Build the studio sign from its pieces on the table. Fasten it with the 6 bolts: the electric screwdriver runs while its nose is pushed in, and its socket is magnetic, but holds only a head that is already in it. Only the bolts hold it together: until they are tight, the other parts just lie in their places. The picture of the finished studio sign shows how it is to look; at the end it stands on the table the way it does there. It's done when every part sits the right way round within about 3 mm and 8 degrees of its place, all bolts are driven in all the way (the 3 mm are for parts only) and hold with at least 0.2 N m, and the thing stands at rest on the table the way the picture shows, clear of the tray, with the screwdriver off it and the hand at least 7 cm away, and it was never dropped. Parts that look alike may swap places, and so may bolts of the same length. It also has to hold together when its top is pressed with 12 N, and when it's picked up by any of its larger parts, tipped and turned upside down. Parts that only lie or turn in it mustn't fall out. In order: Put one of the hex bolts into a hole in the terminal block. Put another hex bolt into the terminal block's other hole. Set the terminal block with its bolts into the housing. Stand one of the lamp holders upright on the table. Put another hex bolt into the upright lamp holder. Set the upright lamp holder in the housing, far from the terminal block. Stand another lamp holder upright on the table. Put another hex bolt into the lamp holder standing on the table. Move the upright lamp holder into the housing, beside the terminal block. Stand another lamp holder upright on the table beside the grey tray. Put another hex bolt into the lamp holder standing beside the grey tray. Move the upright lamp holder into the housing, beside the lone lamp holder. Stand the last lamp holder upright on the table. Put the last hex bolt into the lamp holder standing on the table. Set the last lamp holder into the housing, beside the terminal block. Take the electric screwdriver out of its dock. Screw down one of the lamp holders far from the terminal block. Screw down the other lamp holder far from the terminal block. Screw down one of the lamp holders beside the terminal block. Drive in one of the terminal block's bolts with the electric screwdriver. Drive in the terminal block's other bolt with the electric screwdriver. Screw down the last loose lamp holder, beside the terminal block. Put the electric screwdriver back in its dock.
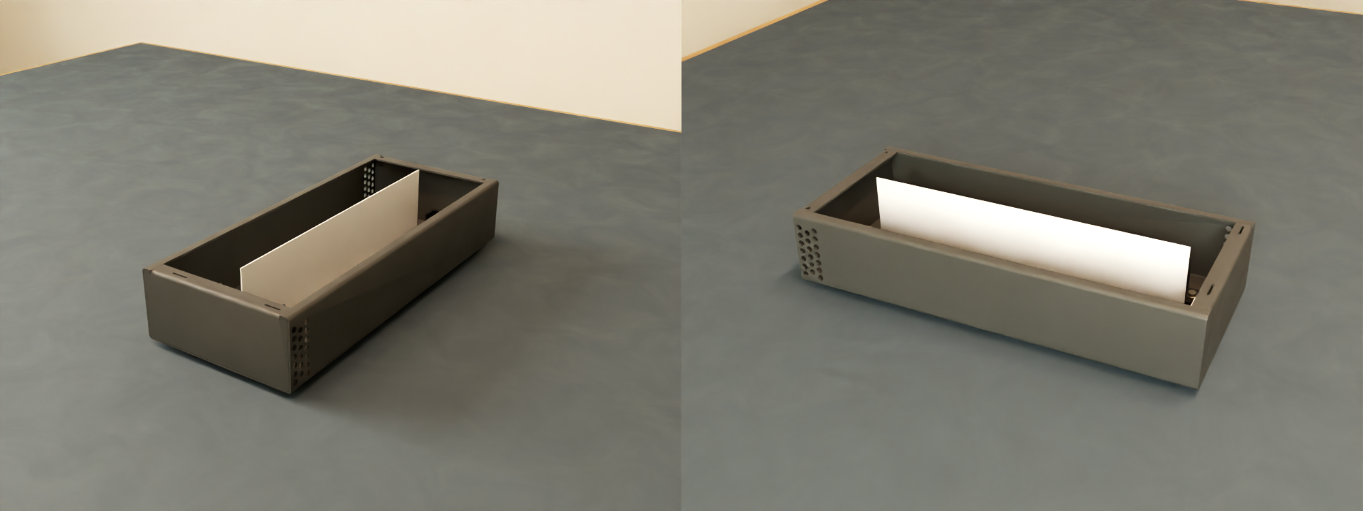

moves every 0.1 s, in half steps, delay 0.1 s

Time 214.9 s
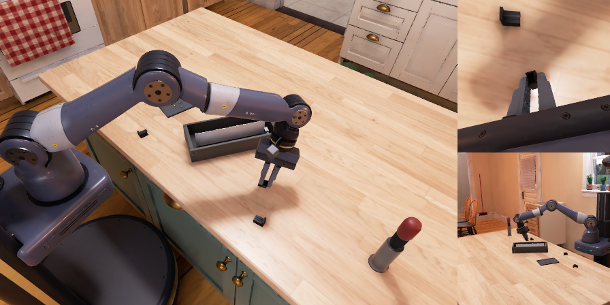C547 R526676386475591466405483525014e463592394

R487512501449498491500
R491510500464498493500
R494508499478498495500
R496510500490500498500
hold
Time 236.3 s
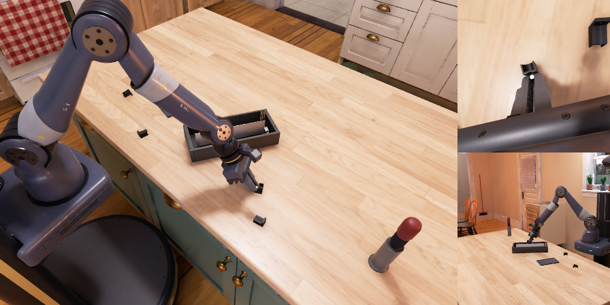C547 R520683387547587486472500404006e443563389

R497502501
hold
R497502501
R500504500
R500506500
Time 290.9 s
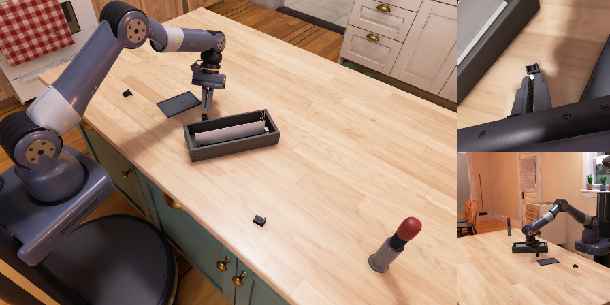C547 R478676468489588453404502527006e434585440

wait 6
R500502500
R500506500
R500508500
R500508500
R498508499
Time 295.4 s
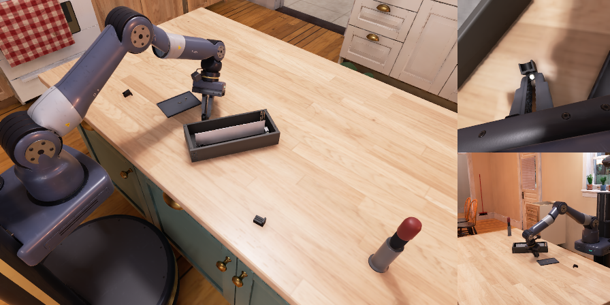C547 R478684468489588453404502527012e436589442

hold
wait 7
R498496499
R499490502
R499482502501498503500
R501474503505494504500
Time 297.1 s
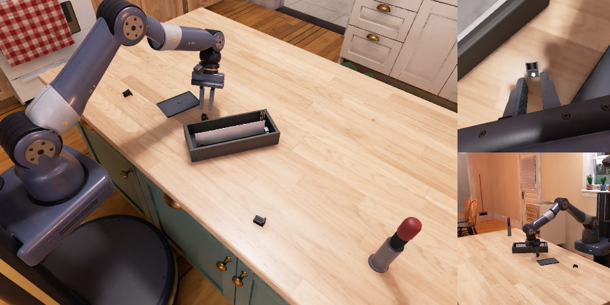C547 R478675469490591460401491506026e433581438

R496484489526442516500
R498488488525440513500
R498490490526438511500
R496494489524438510500
R498496488523438508500
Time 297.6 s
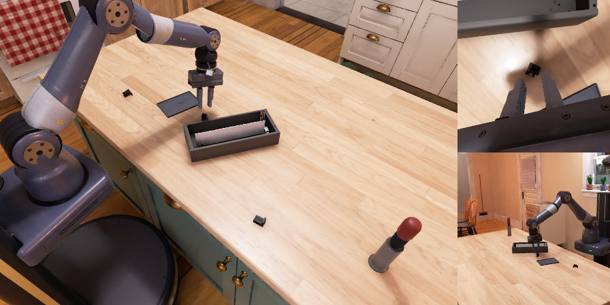C547 R477671467494597478415483450026e430569430

R500498489523436503500
R500498491522438501500
R497500492518446499500
R497500492512454497500
R498498495510468498500
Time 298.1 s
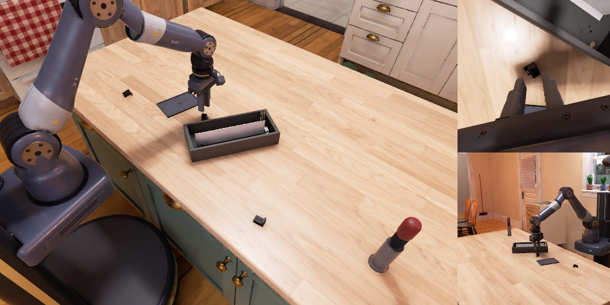C547 R477671464498600495456494410026e427562423

R499498497505480498500
R499498497503490499500
hold
hold
hold
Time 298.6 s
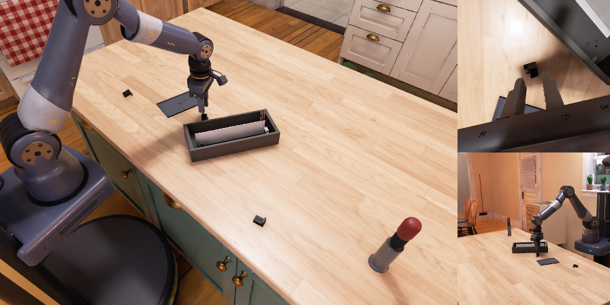C547 R477671464500600499473499404026e426561421

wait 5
R498500499500500500496
R498506499
R498514499500498500500
R498524499
R500532500501498498500
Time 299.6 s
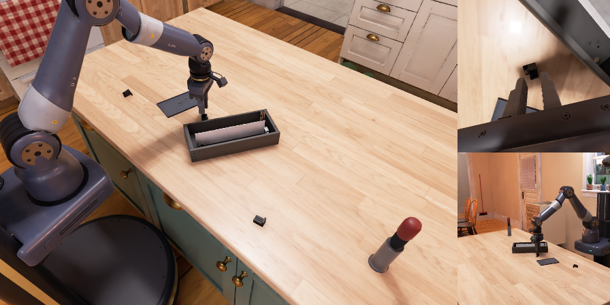C547 R476673464500600499473499404022e426561421

R501534498
R499528497502498501500
R499518497
R498510499
R498504499
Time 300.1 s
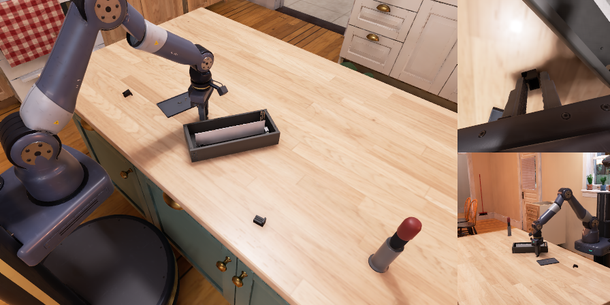C547 R477681464500600500475500403022e429565424

hold
R499498497500500500489
hold
hold
hold
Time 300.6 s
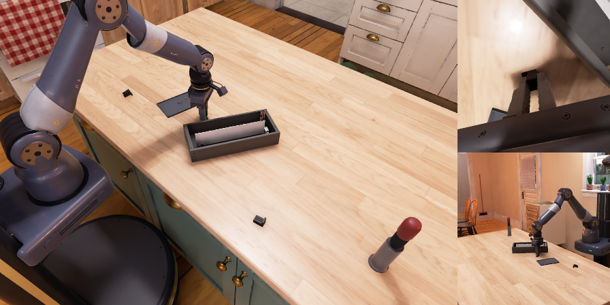C547 R476681464500600500475500403014e429565424

hold
R498500499500500500496
hold
hold
hold
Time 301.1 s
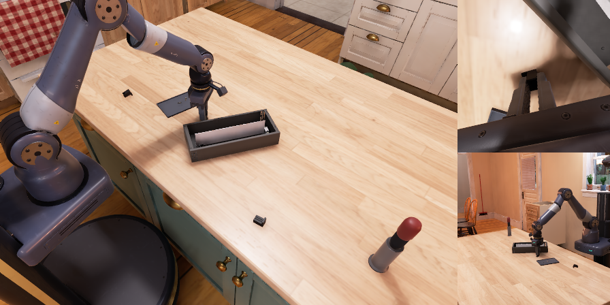C547 R476681464500600500475500403014e429565424

hold
hold
hold
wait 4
R501496498
R501492498
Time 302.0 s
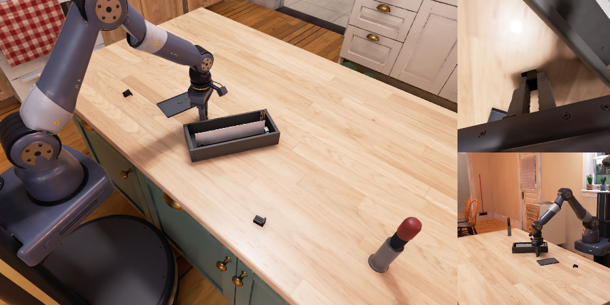C547 R476681464500600500475500403014e429565424

R502484496
R507472494501504498500
R517458492500510500500
R526444490500516500500
R539436484500522500500
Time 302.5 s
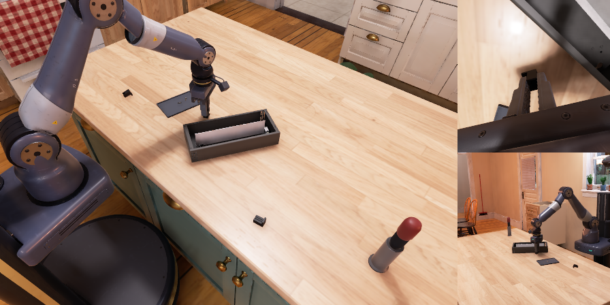C547 R479674463500600500470500405014e428563421

R557434475500530500500
R569440467500538500500
R575452463498542499500
R578464460498546499500
R580474461500546500500
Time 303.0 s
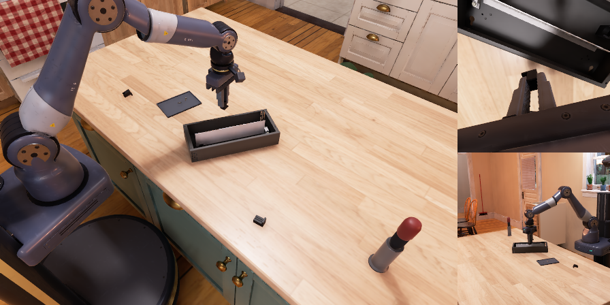C547 R496658455500600499440500420014e431562415

R584482458500546500500
R585494456500548500500
R584506458501546498500
R577520464499542497500
R562530468498536499500
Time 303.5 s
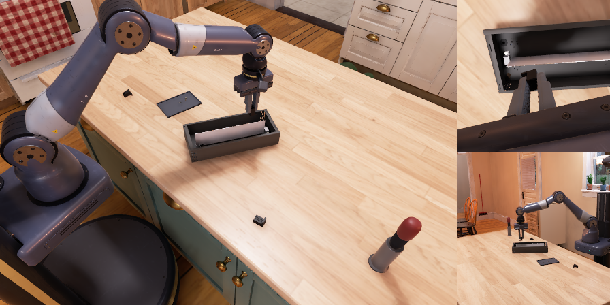C547 R519657444500600500411500454014e444572411

R543542475500526500500
R529548484501516498500
R515552491501508498500
R504550495
R501542498
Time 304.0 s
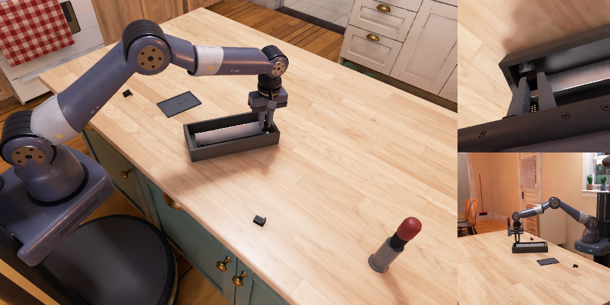C547 R529670439500600499404500471014e454584410

R500534500
R498522499
R498512499
R498504499
hold
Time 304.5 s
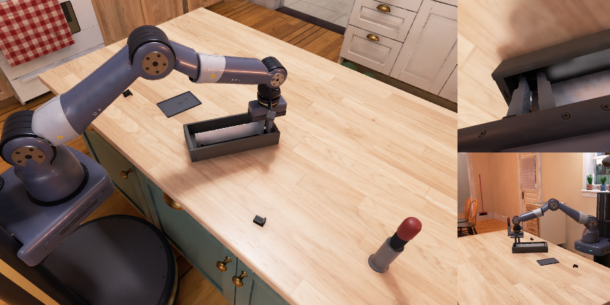C547 R529677439500600500405500470014e456587411

hold
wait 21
R498500499
R497502501
R497504501
R496504500
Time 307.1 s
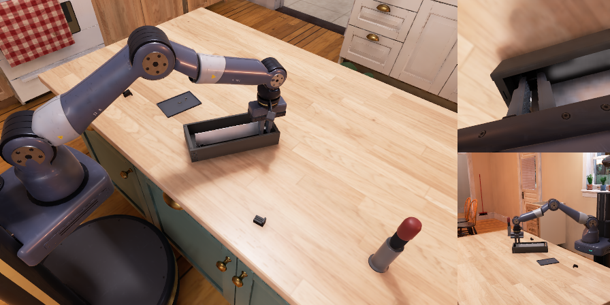C547 R529677439500600500405500470014e456588411

R494504498
R496502498
R498502499
R498504499
R498504499
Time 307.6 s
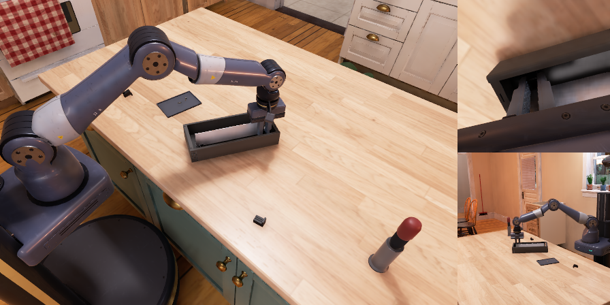C547 R528679439500600500405500470014e456588411

R498502499
R498502499
R500502500
R500504500
R498506499
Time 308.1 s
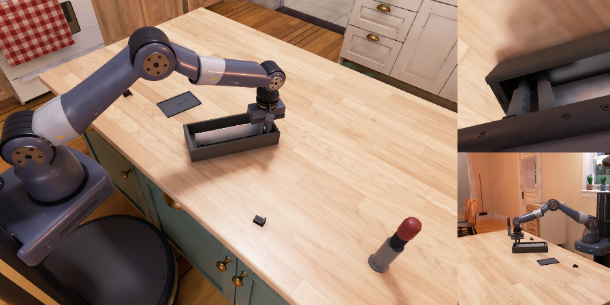C547 R529680439500600500405500470014e456588411

R498508499
R498512499
R500500500
hold
hold
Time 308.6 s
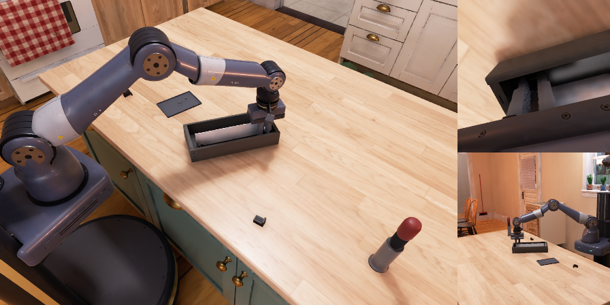C547 R529680439500600500405500470014e456588411

R498500499
hold
hold
hold
R498500499500500500514
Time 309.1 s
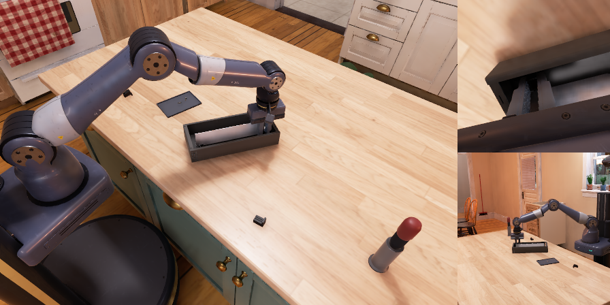C547 R529680439500600500405500470014e456588411

R498500499500500500506
hold
hold
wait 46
R498494499
R498490499
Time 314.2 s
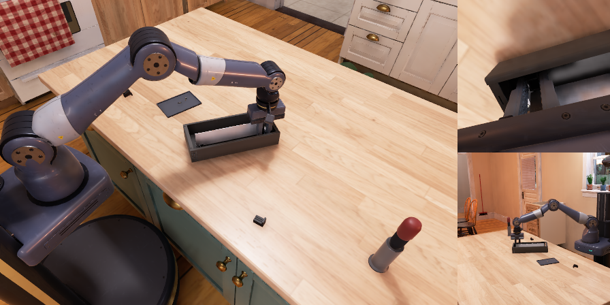C547 R528680439500600500405500470020e456588411

R498478499
R501464498
R499450487497500497500
R498444471494498493540
R495446447489494491540
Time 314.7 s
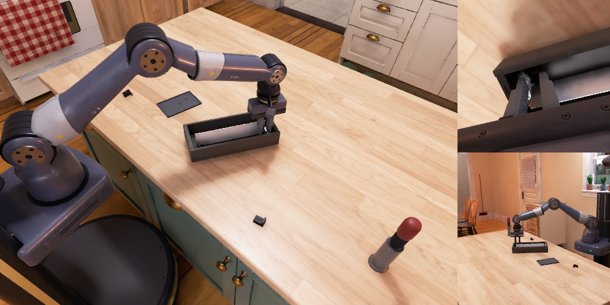C547 R529673438501600499405501470020e454584410

R493454427486492487540
R489464410483490484539
R486472402480488485500
R486480396478486486500
R490490393478486486500
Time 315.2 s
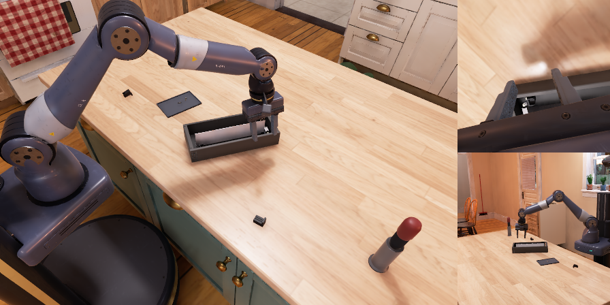C547 R527662418514598486408508462058e445569403

R490496393480484487500
R487498394479482489500
R484502397478482490500
R484506397480484491500
R486510398483484495500
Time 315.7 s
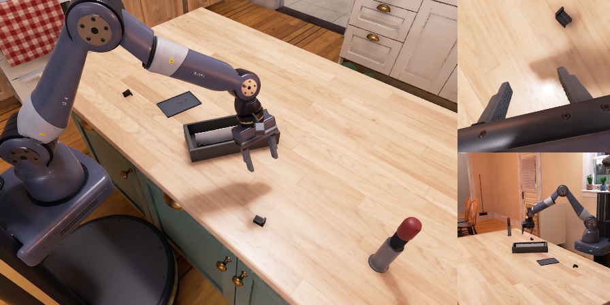C547 R524661389529591470416509446070e438560393

R487516400482482496500
R489520415484484497500
R492518433487486499500
R493516451491490500500
R493516466495494502500
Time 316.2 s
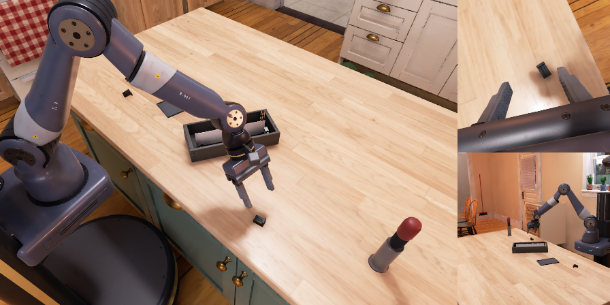C547 R521665365537585463426503433070e437558384

R496510483
hold
hold
hold
hold
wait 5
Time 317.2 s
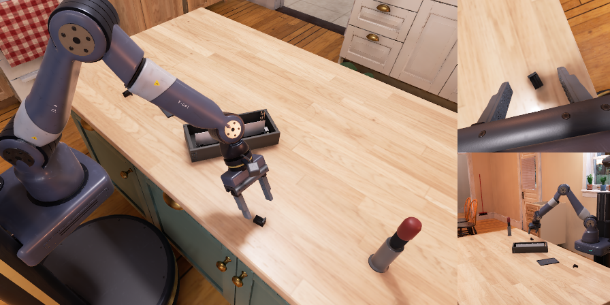C547 R520668360537585462428500431070e438559382

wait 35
R498500499500500500460
R500500500500494500500
R500502500499490497500
R502506501499484497500
R504514502499478497500
R504518500498476499500
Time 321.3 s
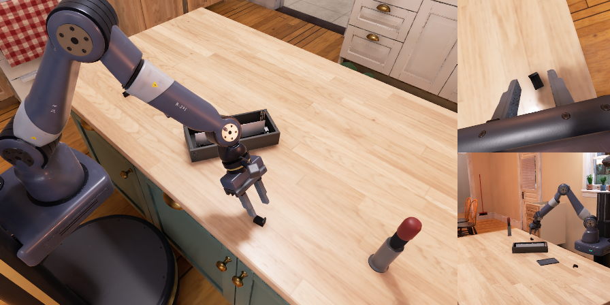C547 R521669360542584465435501424038e438559381

R502520501498478499500
R502518501500482500500
R497516501500488500500
R497510501500494500500
hold
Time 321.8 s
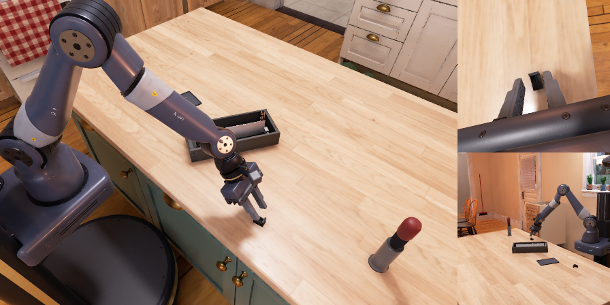C547 R521674360547584471448500415030e440560379

hold
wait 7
R498502499500500500496
R498508499
R498516499
R500526500
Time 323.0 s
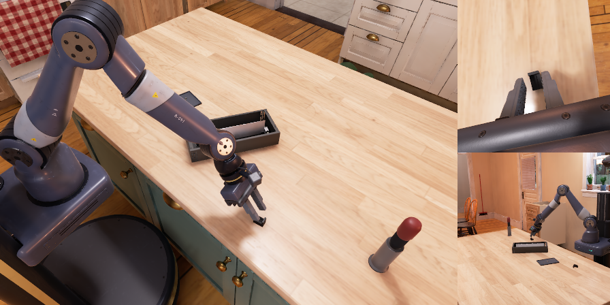C547 R521676360547584472449500414026e440561379

R502532501
R500530500
R497524501
R497516501
hold
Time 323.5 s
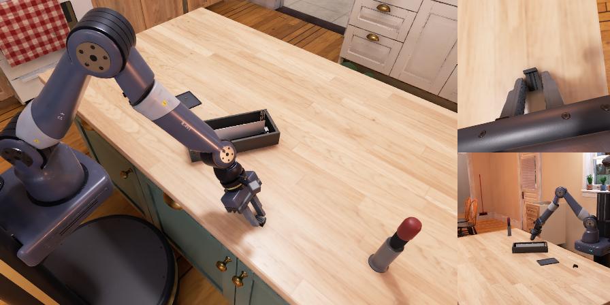C547 R521683360547584472448500414026e445565379

R500500500
R498500499501500498489
hold
hold
R499498502
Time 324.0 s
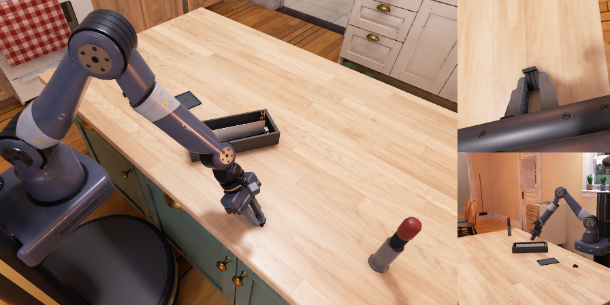C547 R521684360548583472449501414018e445566379

hold
R500498500500500500496
hold
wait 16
R498494499
R497488501
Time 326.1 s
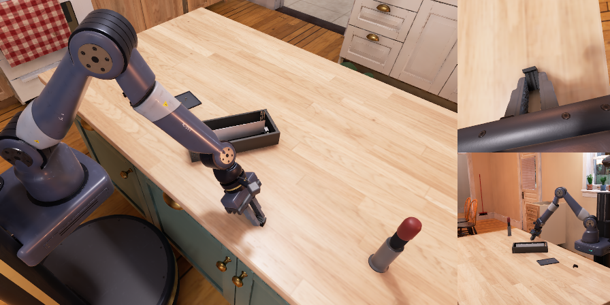C547 R522684360547583472449501414018e445566379

R492476503
R485468504
R470464513501502503500
R453466523502502505500
R430476535505502509500
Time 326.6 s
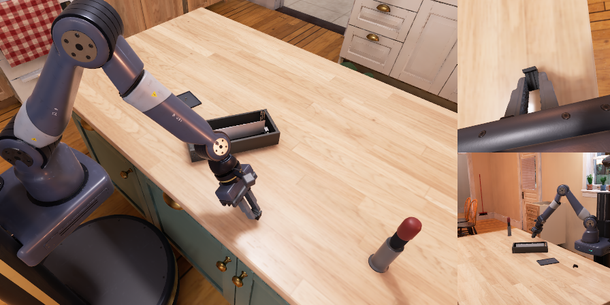C547 R517676362546584472448500415018e440560380

R415488544507504514500
R411494553510506517500
R414498558511508520500
R414500563513508521500
R414502567515508522500
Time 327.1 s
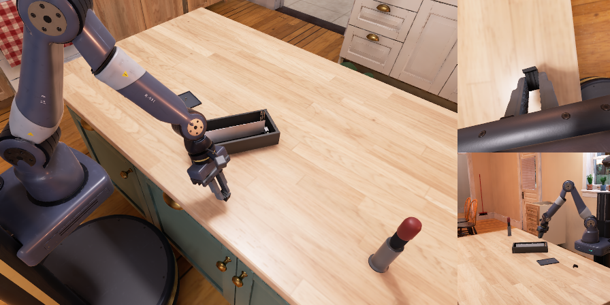C547 R495674376533591477444499417018e428551385

R418500573518506523500
R422500579519506526500
R424502580521508527500
R426504579523508527500
R428504575525506528500
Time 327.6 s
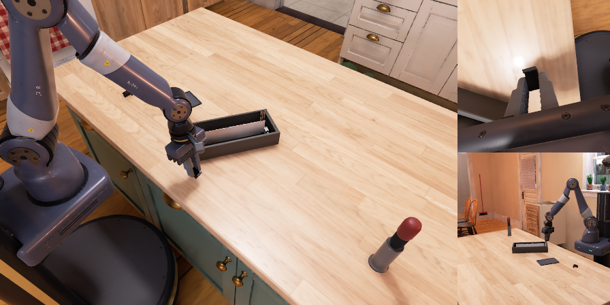C547 R473674396511599491438500421018e419547390

R427502577527506529500
R425502581528506530500
R425502583529506532500
R424498585531508533500
R428496586533508534500
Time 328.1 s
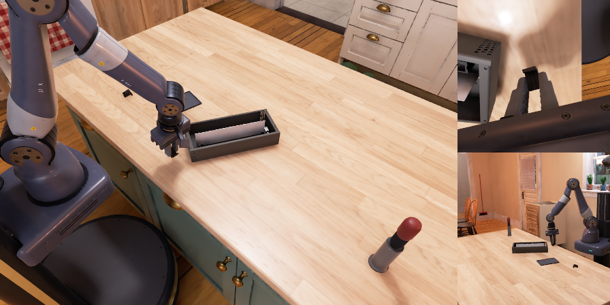C547 R453675417483597515434501425018e418547394

R429494589535506535500
R431492592535506535500
R438490593533506534500
R444490593533506534500
R453494593532506531500
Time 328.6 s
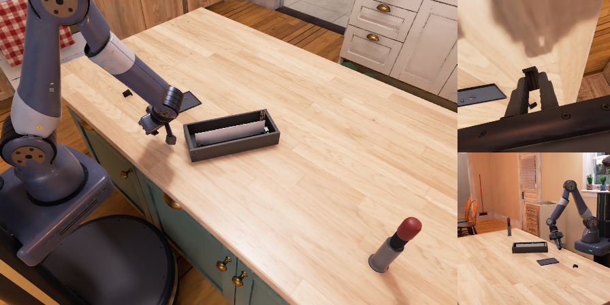C547 R434673442457579544429500429018e423551400

R461500590530504526500
R470510579524502521500
R479520563517500516500
R489526545512498512500
R496530529506498507500
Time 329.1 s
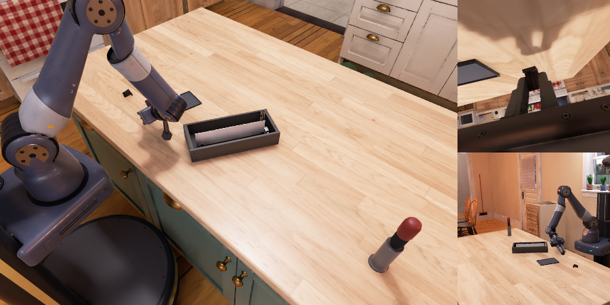C547 R425675462443557559428500430018e433561412

R498524514503500503500
R500514504
R501506498500500500500
hold
R498500499
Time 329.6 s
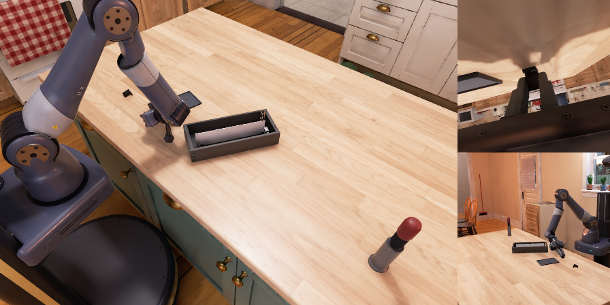C547 R425680465441555560429500430018e437567417

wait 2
R501500498
R501502498
R499504497
R498506499
R498506499
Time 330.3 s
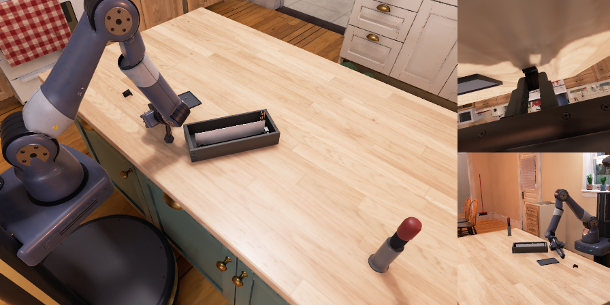C547 R425681465441555559429500430018e438568417

R498506499
R500500500
R498500499
hold
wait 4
R499498497500500500514
